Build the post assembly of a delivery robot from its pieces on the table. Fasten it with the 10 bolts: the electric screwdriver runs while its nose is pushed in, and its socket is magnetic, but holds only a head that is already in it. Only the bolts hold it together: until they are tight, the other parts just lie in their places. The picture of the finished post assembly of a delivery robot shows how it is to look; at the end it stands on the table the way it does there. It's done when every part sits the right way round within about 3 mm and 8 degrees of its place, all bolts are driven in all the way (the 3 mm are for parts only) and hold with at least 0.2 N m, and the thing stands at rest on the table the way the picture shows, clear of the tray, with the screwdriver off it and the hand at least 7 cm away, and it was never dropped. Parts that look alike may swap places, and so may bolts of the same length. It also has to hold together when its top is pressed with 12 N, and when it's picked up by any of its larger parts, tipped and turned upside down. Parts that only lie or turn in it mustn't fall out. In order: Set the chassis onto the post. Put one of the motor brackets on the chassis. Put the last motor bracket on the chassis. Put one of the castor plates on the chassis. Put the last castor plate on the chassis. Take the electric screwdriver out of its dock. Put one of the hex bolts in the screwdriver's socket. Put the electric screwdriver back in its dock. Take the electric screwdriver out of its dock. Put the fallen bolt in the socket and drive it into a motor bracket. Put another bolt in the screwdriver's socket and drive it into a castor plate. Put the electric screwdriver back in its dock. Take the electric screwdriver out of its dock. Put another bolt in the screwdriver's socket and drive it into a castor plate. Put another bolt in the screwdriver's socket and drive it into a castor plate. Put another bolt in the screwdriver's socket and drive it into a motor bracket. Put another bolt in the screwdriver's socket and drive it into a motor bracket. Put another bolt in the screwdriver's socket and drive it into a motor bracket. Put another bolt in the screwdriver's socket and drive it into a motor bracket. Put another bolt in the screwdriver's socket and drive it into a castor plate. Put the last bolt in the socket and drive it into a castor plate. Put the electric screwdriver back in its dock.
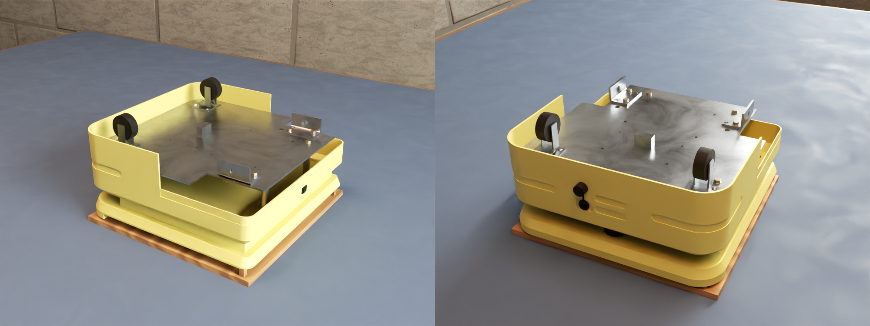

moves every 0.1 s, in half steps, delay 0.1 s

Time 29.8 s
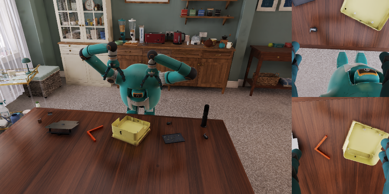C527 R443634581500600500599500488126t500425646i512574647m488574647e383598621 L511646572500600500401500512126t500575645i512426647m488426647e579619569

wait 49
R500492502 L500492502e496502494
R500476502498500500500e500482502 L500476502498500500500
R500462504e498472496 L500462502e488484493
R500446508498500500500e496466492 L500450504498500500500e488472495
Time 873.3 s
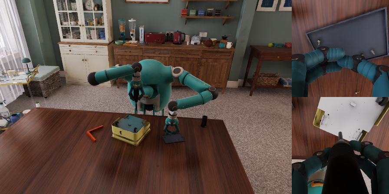C527 R484663558498600502400498501021t500481646i512521646m488517647e413624555 L547721529501600500599499484000t500504629i512498630m488496630e616650552

R500500500
hold
hold
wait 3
L500502500500496500500t500500499i500499500m500501500
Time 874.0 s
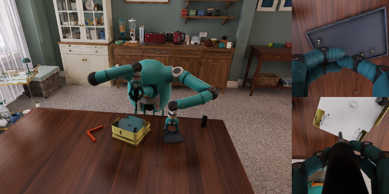C527 R484663558498600502400498501021t500481646i512521646m488517647e413624555 L547721528501600500599499484000t500504629i512498630m488496630e616650552

L500502496500486500500t500503500i500497500m500499500
L501502488500472500500t500506501i500493501m500495500
L503502483502456499500t500507501i500492501m500494500
L504504478502444499500t500505501
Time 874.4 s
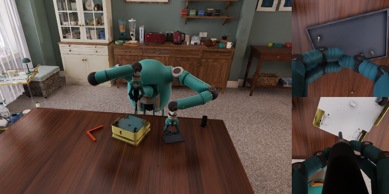C527 R484663558498600502400498501021t500481646i512521646m488517647e413624555 L547721527501600500600499495000t500507629i512495630m488495630e616650552

L504504478500438500500
L504504478500438500500i500499500
L505502475500438500500
L505502475500438500500
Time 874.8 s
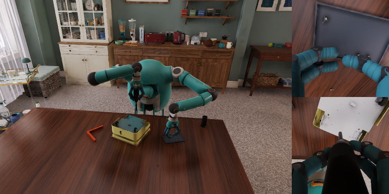C527 R484663558498600502400498501021t500481646i512521646m488517647e413624555 L548722522501600501592499540005t500512630i512489631m488490631e615652552

L505504475500438500500e493502495
L505504475500438500500
L504502473499436498500
L505500475499438498500
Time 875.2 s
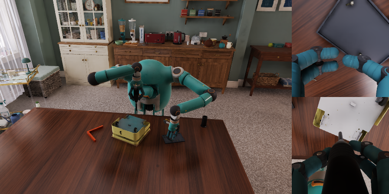C527 R484663558498600502400498501021t500481646i512521646m488517647e413624555 L549722516501600502563498578005t500512630i512489631m488490631e614653551

L507502474500438500500
L507502474500436500500
L506500477499438498500
L508500476499438498500
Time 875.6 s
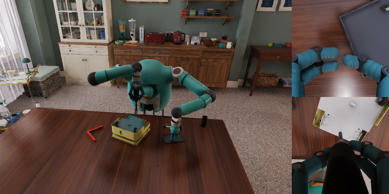C527 R484663558498600502400498501021t500481646i512521646m488517647e413624555 L550722511501600502519498598005t500512630i512489631m488490631e612655550

L509500473499438498500e494498496
L507500474500438500500
L506500477498438501500
L509500478497436499500
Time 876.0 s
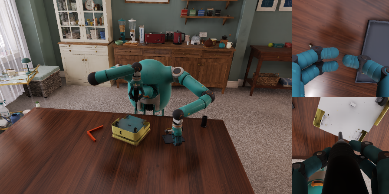C527 R484662558498600502400498501021t500481646i512521646m488517647e413624555 L552722505501600502472498596005t500512630i512489631m488490631e610655549

L510498475499438498500
L509498473499438498500
L507498474498438501500
L508498476498438501500e493498495
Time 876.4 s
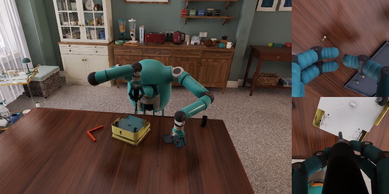C527 R484663558498600502400498501021t500481646i512521646m488517647e413624555 L554722499501600501426500568005t500512630i512489631m488490631e608657548

L510498475497438499500
L506496477497446499500
L505500484500460500500
L503500489500474500500
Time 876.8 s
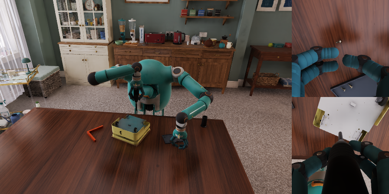C527 R484663558498600502400498501021t500481646i512521646m488517647e413624555 L556722494500600500406500534005t500512630i512489631m488490631e607657548

hold
hold
hold
hold
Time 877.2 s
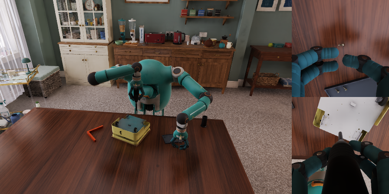C527 R484663558498600502400498501021t500481646i512521646m488517647e413624555 L556722493500600500403500523005t500512630i512489631m488490631e606657547

hold
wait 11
L500500500500508500500
L498500501500520500500
L498500501500536500500
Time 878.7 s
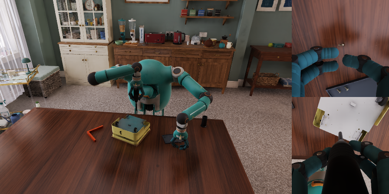C527 R484663558498600502400498501021t500481646i512521646m488517647e413624555 L556722493500600500404500528005t500512630i512489631m488490631e606657547

L497500499500552500500
L496500497500558500500
L496500500501560502500
L497500499501562502500e501490497
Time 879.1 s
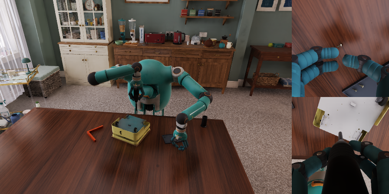C527 R484663558498600502400498501021t500481646i512521646m488517647e413624555 L555722492500600500422500562005t500512630i512489631m488490631e606657547

L497500499500562500500
L497500499500560500500
L497500499500560500500
L499500498500560500500
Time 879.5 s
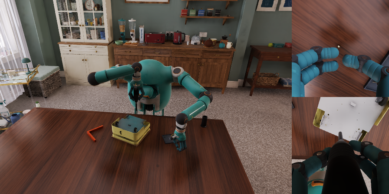C527 R484663558498600502400498501021t500481646i512521646m488517647e413624555 L555722492500600501458499591005t500512630i512489631m488490631e606656546

L497500499500562500500
L497500499500562500500
L499500498500562500500
L499500498501560502500
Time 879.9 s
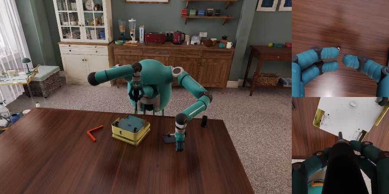C527 R484663558498600502400498501021t500481646i512521646m488517647e413624555 L554722492500600501504499600005t500512630i512489631m488490631e605655546

L498498501501560502500e501490497
L498498501500562500500
L499500498500560500500
L498500496500560500500
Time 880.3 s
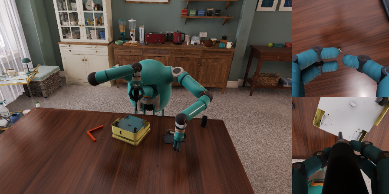C527 R484663558498600502400498501021t500481646i512521646m488517647e413624555 L554722492500600501554499584005t500512630i512489631m488490631e605654545

L499500498498562501500
L499500498500562500500
L500500500500562500500
L500500500500562500500
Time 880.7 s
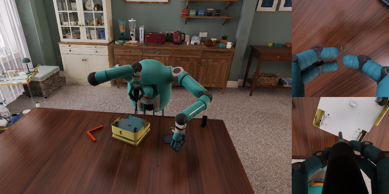C527 R484663558498600502400498501021t500481646i512521646m488517647e413624555 L554722491500600501583499556005t500512630i512489631m488490631e604654545

L502500499500560500500e499490498
L501500497500560500500
L501498497500560500500
L499500498500562500500
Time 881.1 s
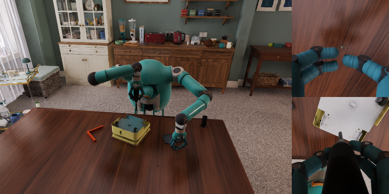C527 R484663558498600502400498501021t500481646i512521646m488517647e413624555 L554722491500600501600500507005t500512630i512489631m488490631e604652545

L501498497500562500500
L501498497500560500500
L501500497500556500500
L501500497498546501500
